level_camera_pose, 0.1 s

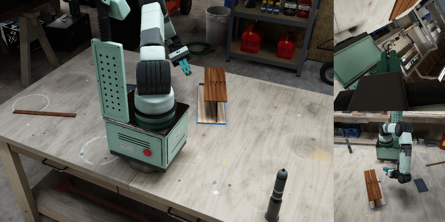R 86 795 1418, 32 34 -88, 90 -41 17, 6. Camera 1003, -1 58 81, 100 1 0
R522699604532534412590459517006

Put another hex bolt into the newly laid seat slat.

R531698610548525416586469540000
